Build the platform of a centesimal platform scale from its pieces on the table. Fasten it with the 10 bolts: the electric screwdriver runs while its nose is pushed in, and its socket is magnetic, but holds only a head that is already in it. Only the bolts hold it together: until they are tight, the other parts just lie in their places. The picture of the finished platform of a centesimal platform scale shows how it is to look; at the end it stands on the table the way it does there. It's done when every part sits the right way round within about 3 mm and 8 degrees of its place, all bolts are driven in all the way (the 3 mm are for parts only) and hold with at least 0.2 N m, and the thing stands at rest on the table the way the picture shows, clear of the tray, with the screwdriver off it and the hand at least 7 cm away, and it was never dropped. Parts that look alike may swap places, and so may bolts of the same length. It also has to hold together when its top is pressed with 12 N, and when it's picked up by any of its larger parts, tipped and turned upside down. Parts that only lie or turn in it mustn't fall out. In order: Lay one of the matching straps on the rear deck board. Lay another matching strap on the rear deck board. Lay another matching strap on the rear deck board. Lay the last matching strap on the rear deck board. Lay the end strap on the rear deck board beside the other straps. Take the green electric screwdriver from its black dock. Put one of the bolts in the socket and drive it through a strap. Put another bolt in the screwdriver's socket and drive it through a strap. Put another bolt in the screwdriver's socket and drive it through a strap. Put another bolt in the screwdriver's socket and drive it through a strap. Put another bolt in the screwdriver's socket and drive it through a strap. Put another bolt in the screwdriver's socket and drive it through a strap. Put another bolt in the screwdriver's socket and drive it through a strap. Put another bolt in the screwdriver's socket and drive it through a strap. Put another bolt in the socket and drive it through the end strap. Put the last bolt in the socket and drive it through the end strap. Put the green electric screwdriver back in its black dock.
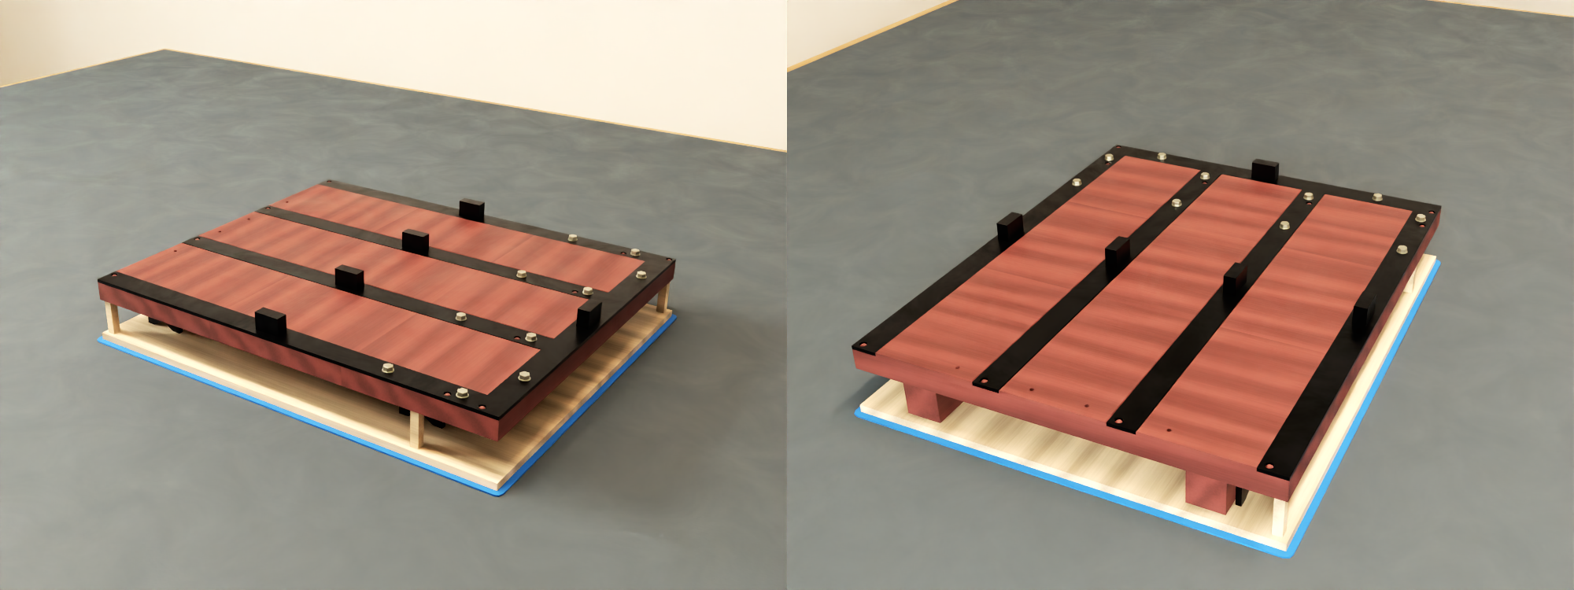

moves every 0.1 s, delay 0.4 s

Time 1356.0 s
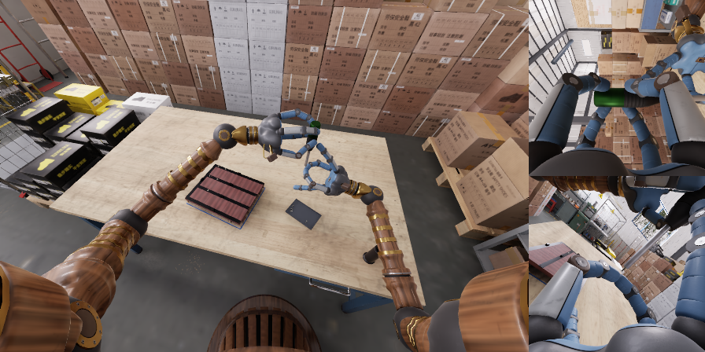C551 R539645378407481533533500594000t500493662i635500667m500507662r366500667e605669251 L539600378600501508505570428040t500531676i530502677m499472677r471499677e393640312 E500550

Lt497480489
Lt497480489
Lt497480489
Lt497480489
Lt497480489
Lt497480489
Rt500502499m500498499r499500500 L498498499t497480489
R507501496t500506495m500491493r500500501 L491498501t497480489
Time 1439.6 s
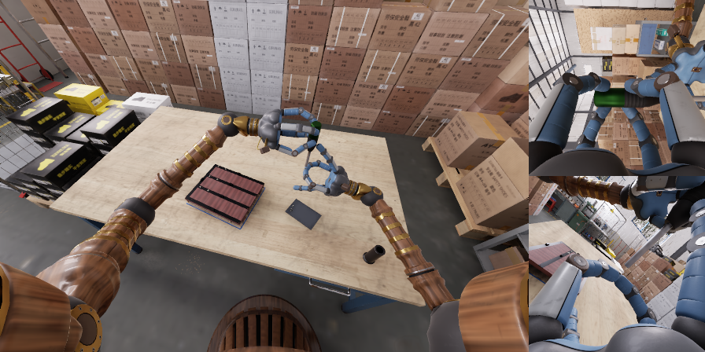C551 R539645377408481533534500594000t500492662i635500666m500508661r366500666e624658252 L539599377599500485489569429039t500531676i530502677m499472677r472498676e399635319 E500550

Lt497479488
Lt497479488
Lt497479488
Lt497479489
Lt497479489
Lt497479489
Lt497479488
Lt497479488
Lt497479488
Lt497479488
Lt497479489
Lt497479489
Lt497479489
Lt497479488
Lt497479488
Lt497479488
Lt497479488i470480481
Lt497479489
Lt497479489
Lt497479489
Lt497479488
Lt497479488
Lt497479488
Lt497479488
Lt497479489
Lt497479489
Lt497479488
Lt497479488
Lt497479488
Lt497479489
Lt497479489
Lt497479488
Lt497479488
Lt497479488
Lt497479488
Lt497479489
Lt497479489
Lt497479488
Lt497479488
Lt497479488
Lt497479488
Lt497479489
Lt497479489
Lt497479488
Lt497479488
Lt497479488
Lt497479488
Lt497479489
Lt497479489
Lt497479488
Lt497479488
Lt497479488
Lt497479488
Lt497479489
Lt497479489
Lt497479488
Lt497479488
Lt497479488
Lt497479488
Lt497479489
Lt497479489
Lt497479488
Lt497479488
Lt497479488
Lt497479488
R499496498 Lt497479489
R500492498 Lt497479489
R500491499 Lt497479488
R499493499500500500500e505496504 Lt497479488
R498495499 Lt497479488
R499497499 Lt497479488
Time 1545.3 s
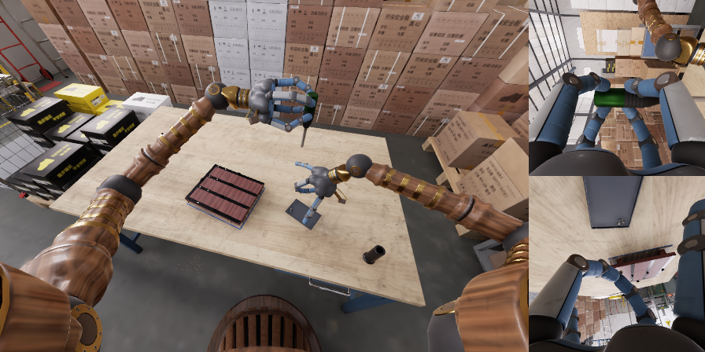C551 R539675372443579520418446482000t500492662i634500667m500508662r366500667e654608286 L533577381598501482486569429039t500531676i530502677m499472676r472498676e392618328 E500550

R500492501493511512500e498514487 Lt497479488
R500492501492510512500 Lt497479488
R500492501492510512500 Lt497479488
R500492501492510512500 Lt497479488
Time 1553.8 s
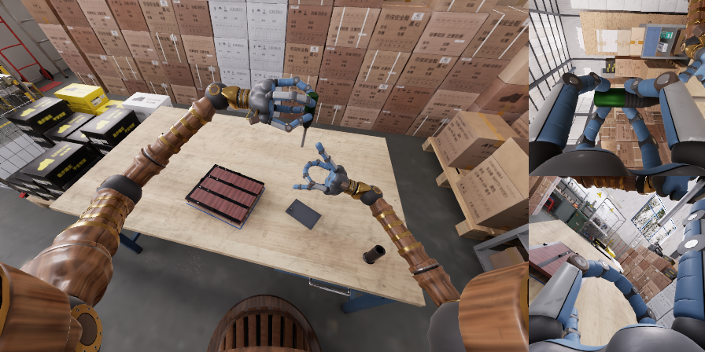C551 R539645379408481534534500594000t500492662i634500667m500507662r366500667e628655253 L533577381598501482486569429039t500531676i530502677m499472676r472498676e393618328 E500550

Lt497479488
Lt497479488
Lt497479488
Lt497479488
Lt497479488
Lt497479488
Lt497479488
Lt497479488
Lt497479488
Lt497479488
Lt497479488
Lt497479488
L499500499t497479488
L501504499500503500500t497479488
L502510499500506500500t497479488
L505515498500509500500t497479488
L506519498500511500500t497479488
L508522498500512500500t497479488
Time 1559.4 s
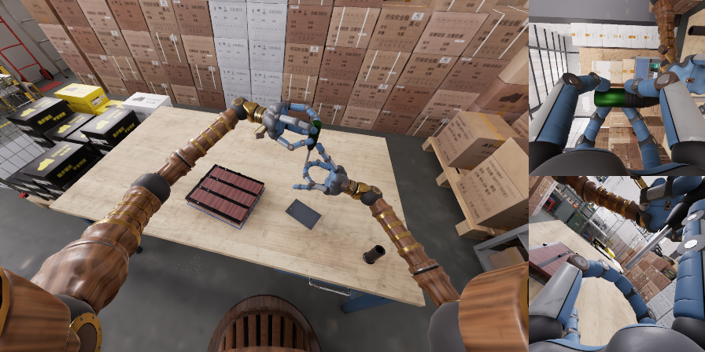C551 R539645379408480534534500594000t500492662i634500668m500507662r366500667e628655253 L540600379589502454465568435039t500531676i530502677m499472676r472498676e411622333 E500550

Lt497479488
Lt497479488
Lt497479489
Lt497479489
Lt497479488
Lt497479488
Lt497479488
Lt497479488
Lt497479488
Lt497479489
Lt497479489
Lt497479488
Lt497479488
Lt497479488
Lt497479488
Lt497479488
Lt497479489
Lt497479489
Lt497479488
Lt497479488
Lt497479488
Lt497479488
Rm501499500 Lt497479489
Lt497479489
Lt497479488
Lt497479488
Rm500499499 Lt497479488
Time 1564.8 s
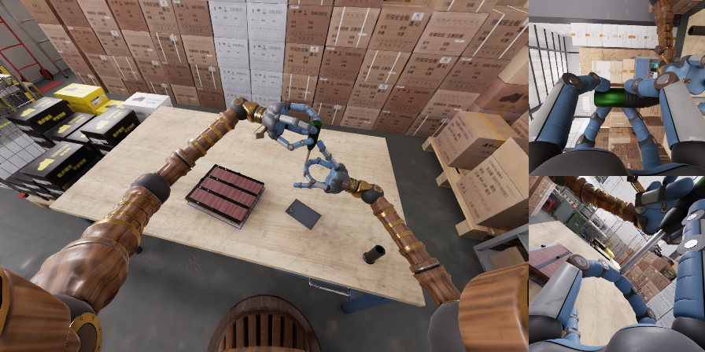C551 R539642379408480534534500594000t500492662i634500668m500507662r366500667e629655254 L540599379589502454465568436039t500530676i530502677m499472676r472498676e411622333 E500550

Lt497479489
R498498497 Lt497479489
R499498497 Lt497479489
R499498499 Lt497479488
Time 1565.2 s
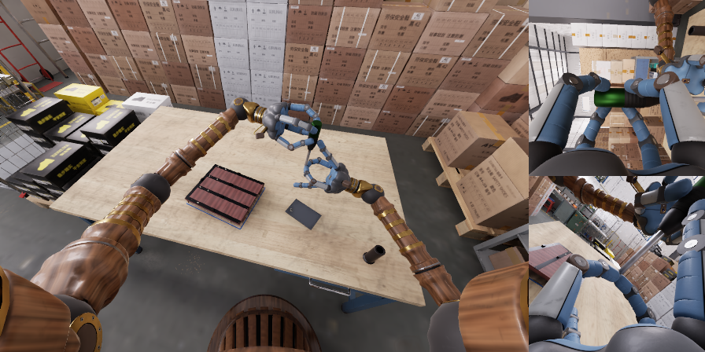C551 R539642379408480534534500594000t500492662i634500667m500507662r366500667e629654254 L540599379589502454465568435039t500530676i530502677m499472676r472498676e411622333 E500550

Rt500501500 Lt497479488
R499499500 Lt497479488
Lt497479488
R499501499 Lt497479488
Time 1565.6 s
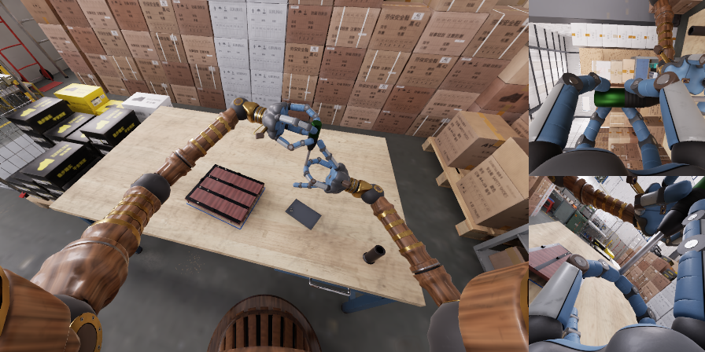C551 R539641379408480534534500594000t500492662i634500667m500508662r366500667e629654253 L540600379589502454465568435039t500531676i530502677m499472676r472498676e411622334 E500550

R499503499 Lt497479489
R499504499t500502499 Lt497479489
R499505499 Lt497479488
R499506499 Lt497479488
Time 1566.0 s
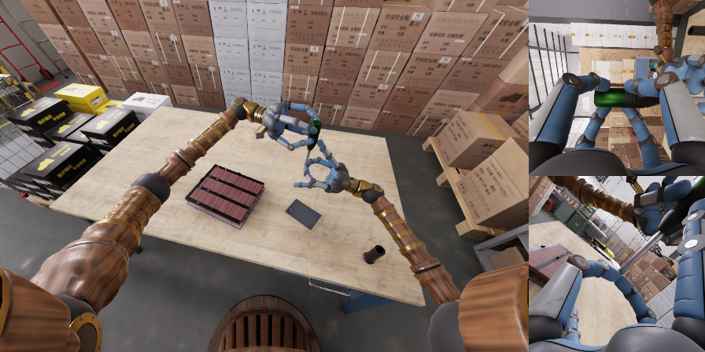C551 R539641379408480534534500594000t500492662i634500667m500508662r366500667e629654254 L540600379589502454465568435039t500530676i530502677m499472676r472498676e411622333 E500550

R499505499 Lt497479488
Lt497479488
R498500499 Lt497479488
Lt497479488
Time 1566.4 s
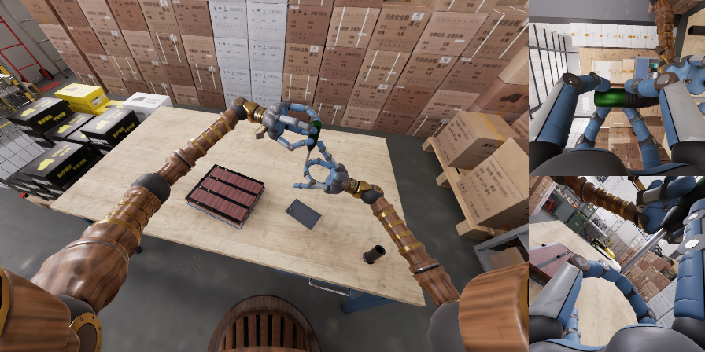C551 R539643379408480534534500594000t500493662i635500667m500507662r366500667e628655253 L540600379589502454465568436039t500531676i530502677m499472676r472498676e411622333 E500550

Lt497479488
Lt497479488
Lt497479488
Lt497479488
Lt497479488
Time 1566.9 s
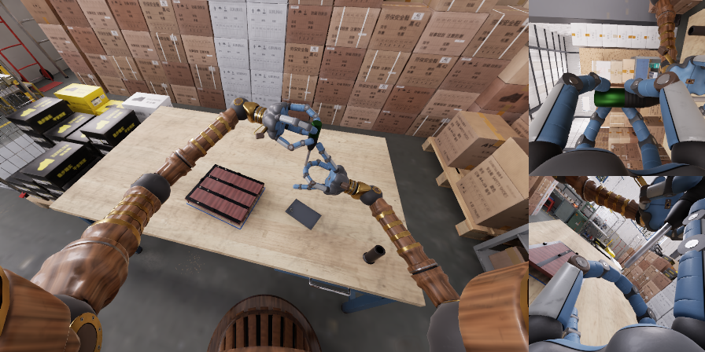C551 R539645379408481534534500594000t500493662i635500667m500507662r366500667e627656253 L540600379589502454465568435039t500531676i530502677m499472676r472498676e411622333 E500550

Lt497479488
Lt497479488
Lt497479488
Lt497479488
Lt497479488
Lt497479488
Lt497479489
Lt497479489
Lt497479488
Lt497479488
Lt497479488
Lt497479488
Lt497479488
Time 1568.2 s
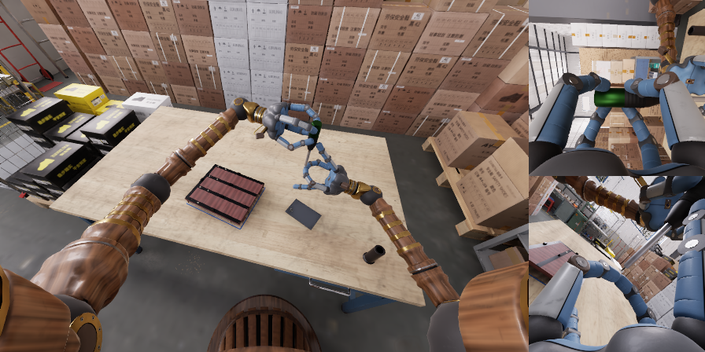C551 R539645379408481534534500594000t500493662i635500667m500507662r366500667e627656253 L540600379589502454465568436039t500531676i530502677m499472676r472498676e411622333 E500550

Lt497479488
Lt497479488
Lt497479488
Lt497479488
Lt497479488
Lt497479489
Lt497479489
Lt497479488
Lt497479488
Lt497479488
Lt497479488
Lt497479488
Lt497479488
Lt497479488
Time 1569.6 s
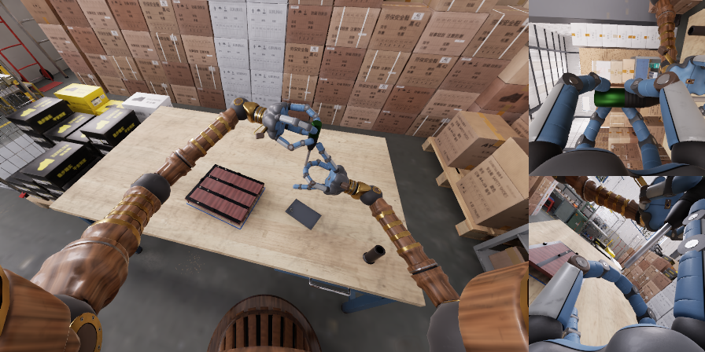C551 R539645379408481534534500594000t500493662i635500667m500507662r366500667e627656253 L540600379589502454465568436039t500531676i530502677m499472676r472498676e411622333 E500550

Lt497479488
Lt497479488
Lt497479489
Lt497479489
Lt497479488
Lt497479488
Lt497479488
Lt497479488
Lt497479488
Lt497479488
Lt497479488
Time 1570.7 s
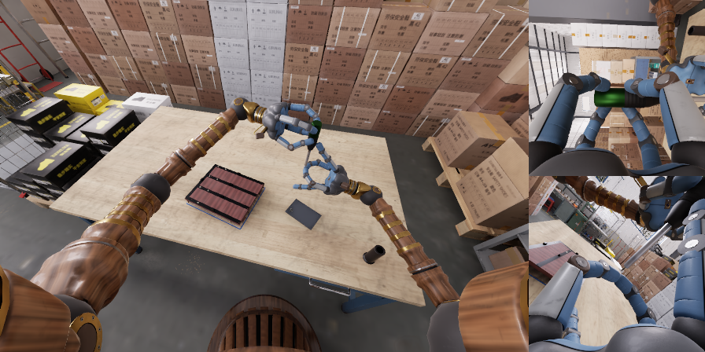C551 R539645379408481534534500594000t500493662i635500667m500507662r366500667e627656253 L540600379589502454465568436039t500531676i530502677m499472676r472498676e411622333 E500550

Lt497479488
Lt497479488
Lt497479489
Lt497479489
Lt497479488
Lt497479488
Lt497479488
Lt497479488
Lt497479488
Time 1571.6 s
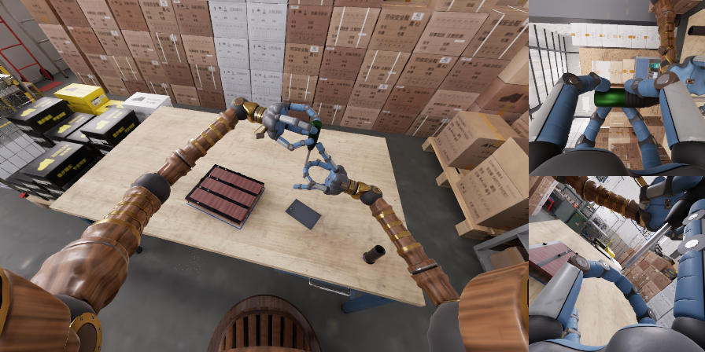C551 R539645379408481534534500594000t500493662i635500667m500507662r366500667e627656253 L540600379589502454465568435039t500531676i530502677m499472676r472498676e411622333 E500550

Lt497479488
Lt497479488
Lt497479488
Lt497479488
Lt497479489
Lt497479489
Lt497479488
Lt497479488
Lt497479488
Lt497479488
Lt497479488
R500499498t500501499i505500496m500497498r499500499 L498498499t497479488
R508501495500500498500t500506495i504500497m500490492r501500500e507495499 L490498501t497479488e495498500
R517505492501500496500t500509493i501500499m500486489r505500503 L479498504500499499500t497479488
R516513490503500486500t500512490i499500501m500482484r508500505 L466501505500498499500t497479488
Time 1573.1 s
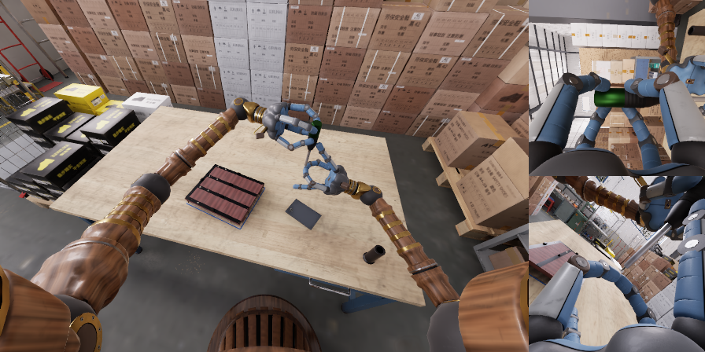C551 R539645379408481534534500594000t500493662i635500667m500507662r366500667e627656253 L540600379589502454465568436039t500531676i530502677m499472676r472498676e411622333 E500550

R508521490505501475500t500513489i498500501m500480482e536468500 L457505503500497500500t497479488e475506487
R499524492505500469500t500509492i503500498m500485487r500499500 L453511500500497500500t497479488
R492524494505498468500t500502498i505500496m500495496r489500493 L452514498500498500500t497479488e474511480
R489523495505496468500t500493501i514500489m500506501r482500487e533454527 L454516498500498500500t497479488
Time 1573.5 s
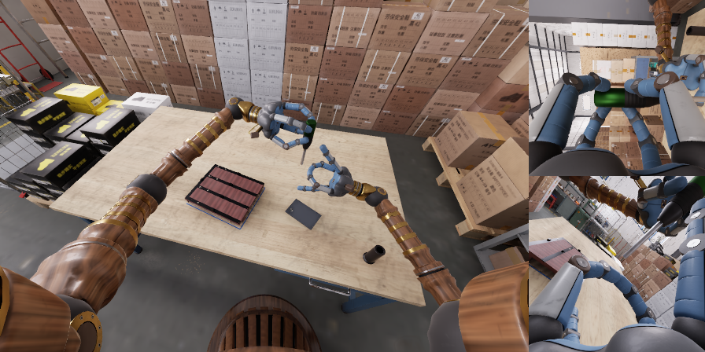C551 R544647377407485534534498594000t500495661i635500667m500506661r369500668e630654251 L534599381589501455466568435039t500531676i530502677m499472676r472498676e408622333 E500550

R490523495505495469500t500496502m500503502r485500488 L456516497501498500500t497479488
R491523494504493470500t500493501m500507502r491500493e520458537 L457516496500498500500t497479488
R490524493503492470500t500498501m500503502e513460544 L457515497500498500500t497479488
R488524493503491469500t500496501i503500497m500505501 L454516497500498500500t497479488e481507481
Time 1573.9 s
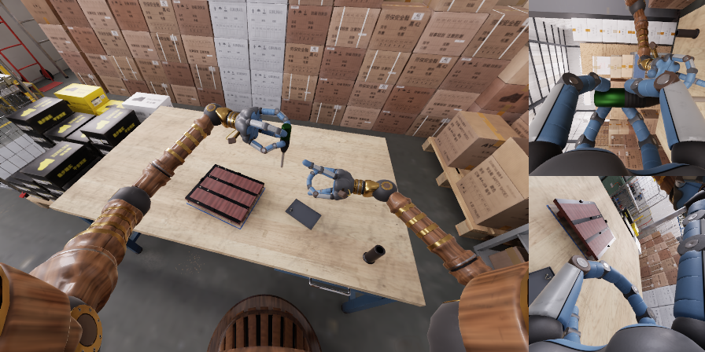C551 R543660374409525533526475593000t500494661i634500668m500506661r366500667e647637254 L514605381591501459470568433039t500531676i530502677m499472676r472498676e396627324 E500550

R488524494502489468500t500500501i502500498m500501500 L451516497500498500500t497479488
R488525495500487468500t500497500i502500498m500504500 L450516497500498500500t497479488e483505480
R489525494499486469500t500500499i503500497m500501500 L451515496500498500500t497479488
R490526494498485470500t500497500m500503500e465475568 L452515496500498500500t497479488
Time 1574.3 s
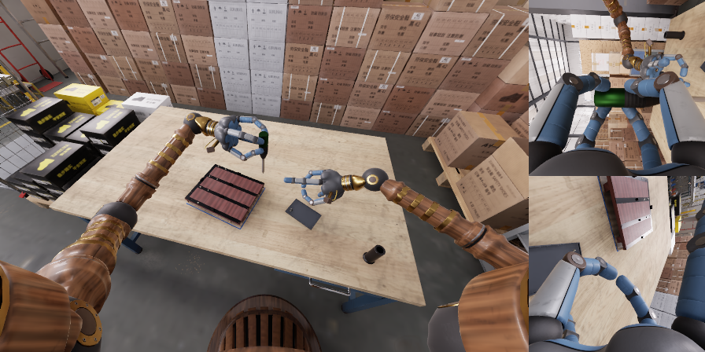C551 R540672372426562526501462592005t500488663i644500659m500512663r353500657e656619269 L495612380593501464473568432039t500531676i530502677m499472676r472498676e387633314 E500550

R490526495497485471500t500498500e456498560 L455516496500498500500t497479488
R491524496495486473500e453515549 L456517496501498501500t497479488
R494522497494487477500 L455517496501498501500t497479488
R497517498495490482500 L455516496500498500500t497479488e488499488
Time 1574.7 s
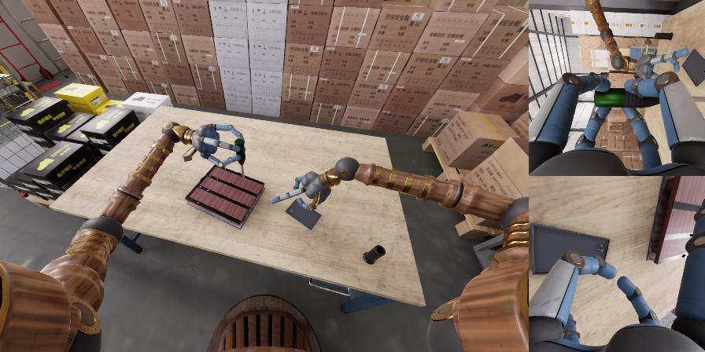C551 R536687369462592513461471588010t500485663i644500660m500515663r354500658e648597304 L471621379595500468477568431039t500531676i530502677m499472676r472498676e378638301 E500550

R498512498496493487500 L455516496500498500500t497479488
R499507498497496493500 L455515496500497501500t497479488
L455515497500497501500t497479488e491495494
R501500498 L456516497500498500500t497479488
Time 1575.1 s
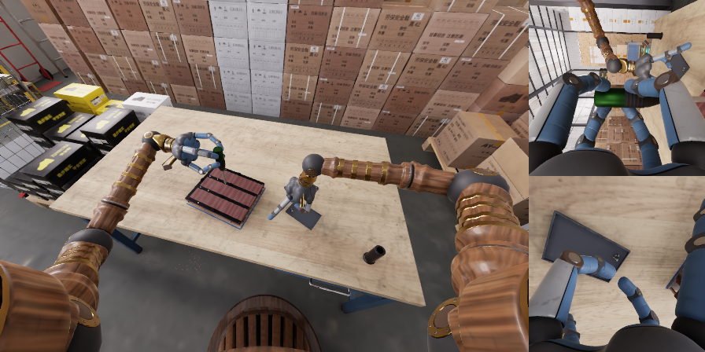C551 R535696368491600503440492580013t500484663i643500660m500516663r354500658e634599319 L454628378596501472479569430039t500531676i530502677m499472676r472498676e374639295 E500550

L456515498500498500500t497479488e491491500
L456516498500497501500t497479488
L455517498500497501500t497479488
L465521497500498501500t497479489
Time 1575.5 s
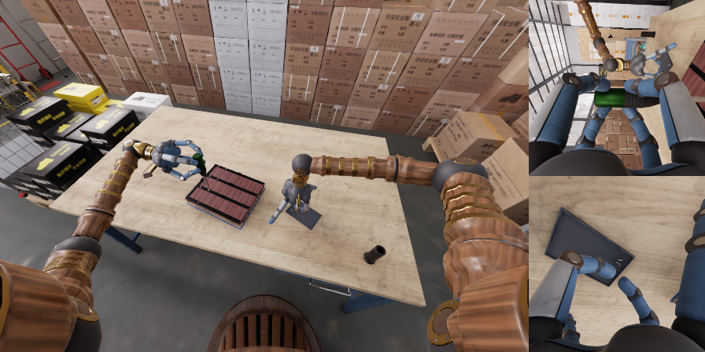C551 R535699367500600500436500577013t500484663i643500660m500516663r354500658e626598327 L433635377597500477483568429039t500531676i530502677m499472676r472498676e370639289 E500550

L478523497500498501500t497479488e499494506
L490522498t497479488
L497517499501499500500t497479488
L502510499t497479488
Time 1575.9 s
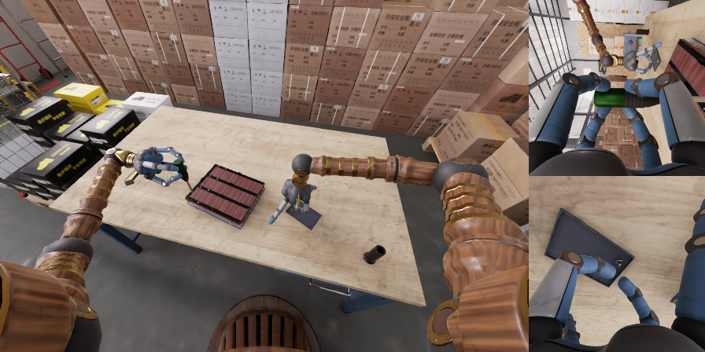C551 R535698367500600500436500577013t500484663i643500660m500516663r354500658e626598327 L413644376598500481486568428039t500531676i530502677m499472676r472498676e366636287 E500550

L502503499500500501500t497479488
Lt497479488
Lt497479488
Lt497479488
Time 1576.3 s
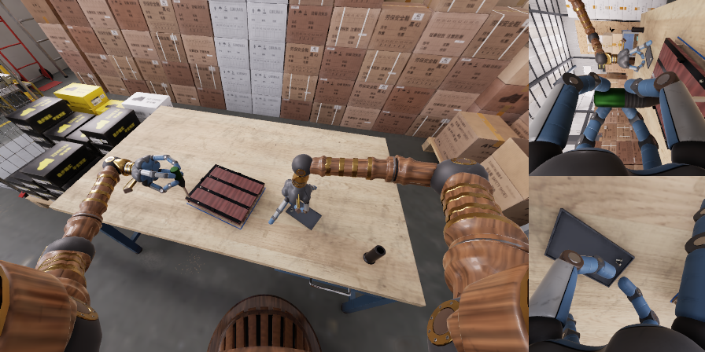C551 R535699367500600500436500577013t500484663i643500660m500516663r354500658e626598327 L408654376599500483488569428039t500531676i530502676m499472676r472498676e367637288 E500550

Lt497479488
Lt497479488
Lt497479488
Lt497479488
Lt497479488
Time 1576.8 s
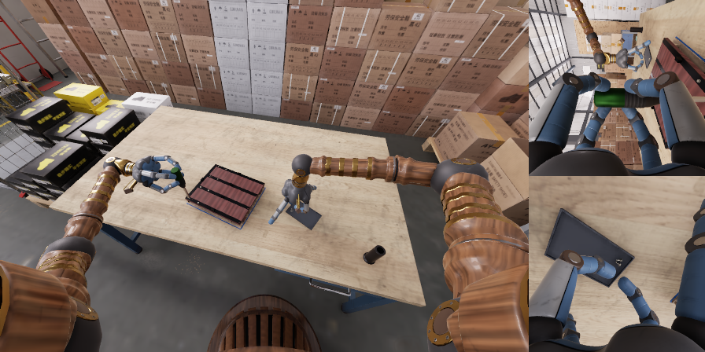C551 R535699367500600500436500577013t500484663i643500660m500516663r354500658e626598327 L408654376599501483487568428039t500531676i530502676m499472676r472498676e367637288 E500550

Lt497479489
Lt497479489
Lt497479488
Lt497479488
Lt497479488
Lt497479488
Lt497479488
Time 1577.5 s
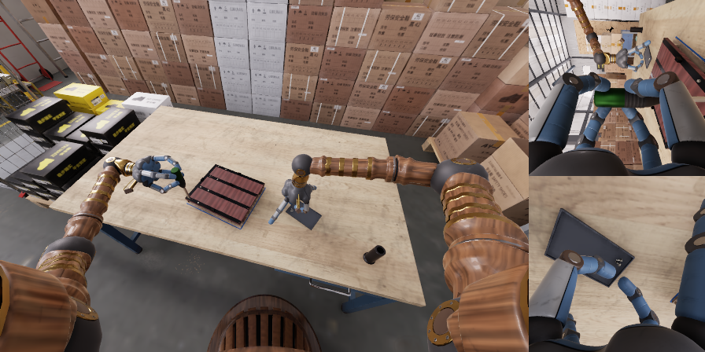C551 R535699367500600500436500577013t500484663i643500660m500516663r354500658e626598327 L408654376599501483487568428039t500531676i530502677m499472676r472498676e367637288 E500550

Lt497479488
Lt497479488
Lt497479488
Lt497479488
Lt497479488
Lt497479488
Lt497479488i470480481
Lt497479488
Lt497479488
Lt497479488
Lt497479488
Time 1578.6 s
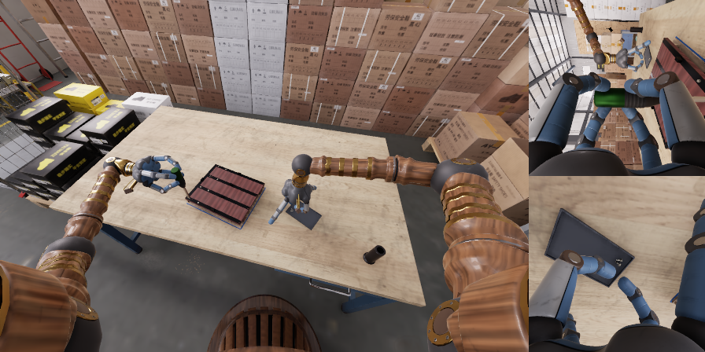C551 R535699367500600500436500577013t500484663i643500660m500516663r354500658e626598327 L408654376599501483487568428039t500531676i530502677m499472676r472498676e367637288 E500550

Lt497479488
Lt497479489
Lt497479489
Lt497479488
Lt497479488
Lt497479488
Lt497479488
Lt497479488
Lt497479488
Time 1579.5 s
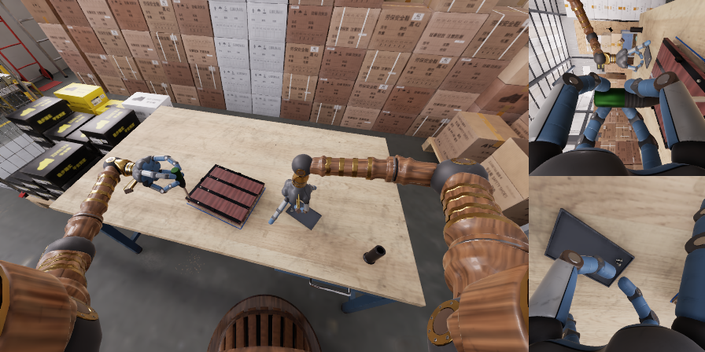C551 R535699367500600500436500577013t500484663i643500660m500516663r354500658e626598327 L408654376599501483487568428039t500531676i530502677m499472676r472498676e367637288 E500550

Lt497479488
Lt497479488
Lt497479488
Lt497479488
Lt497479488
Lt497479488
Lt497479488
Lt497479488
Lt497479488
Lt497479488
R500504498500501500500 Lt497479489
R497511496500503500500 Lt497479489
R495515494501504500500 Lt497479488
R495516494501504500500 Lt497479488
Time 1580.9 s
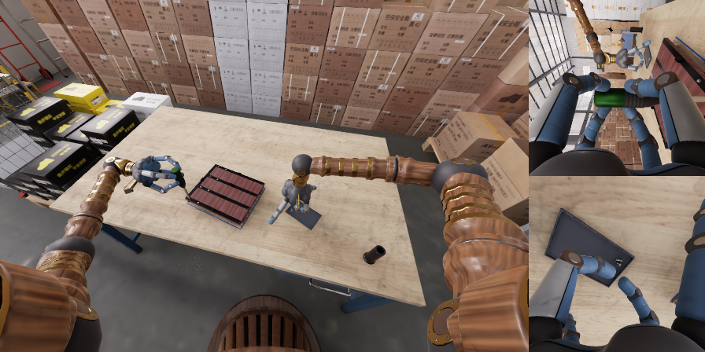C551 R535699367500600500436500577013t500484663i643500660m500516663r354500658e626598327 L408654376599501483487568428039t500531676i530502677m499472676r472498676e367637288 E500550

R497514496500503500500 Lt497479488
R499510498 Lt497479488
R501505499 Lt497479488
R501502498 Lt497479488
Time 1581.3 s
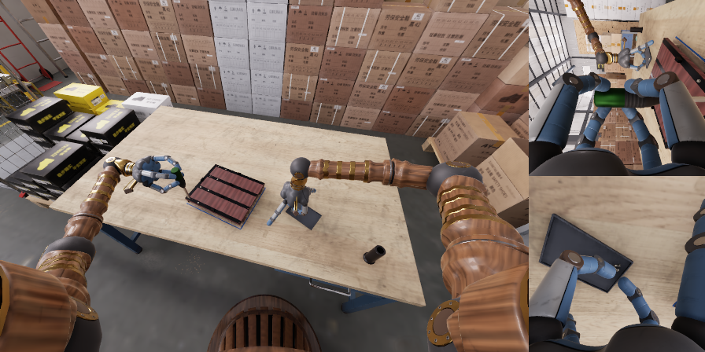C551 R533703366500600500439500579013t500484663i643500660m500516663r354500658e625601326 L408654376599501483487568428039t500531676i530502677m499472676r472498676e367637288 E500550

Lt497479488
R500500499 Lt497479488
Rt500504500i503500497m500497501 Lt497479488
Rt500505500m500496501 Lt497479488
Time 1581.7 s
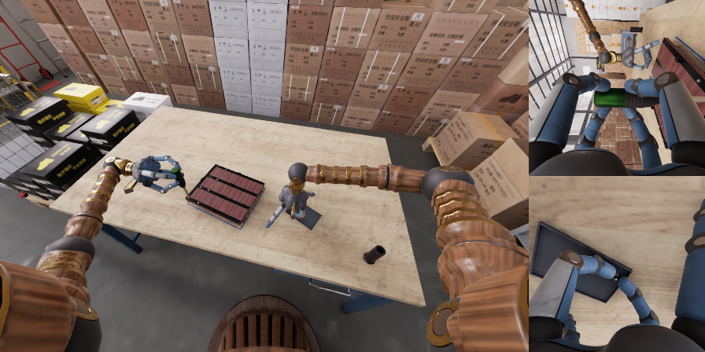C551 R532708365500600500441500581013t500484663i643500660m500516663r354500658e623605326 L408654376599501483487568428039t500531676i530502677m499472676r472498676e367637288 E500550

R501500499t500505500m500496501 Lt497479488
Rt500505500i503500497m500495500 Lt497479488
Rt500505500m500495500 Lt497479488
Rt500505500m500495500 Lt497479488
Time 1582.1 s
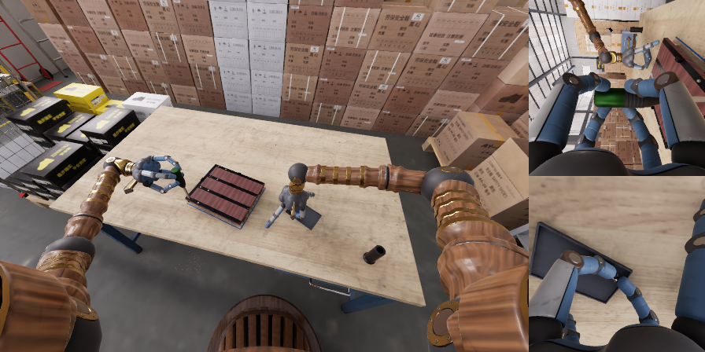C551 R532708365500600500441500581007t500487663i643500660m500513663r354500658e623605326 L408654376599501483487568428039t500531676i530502677m499472676r472498676e367637288 E500550

Rt500501498i502500498m500498498r501500501 Lt497479489
Ri500500499r503500503 Lt497479489
Ri499500501m500497496r504500504 Lt497479488
Rm500498498r504500504 Lt497479488
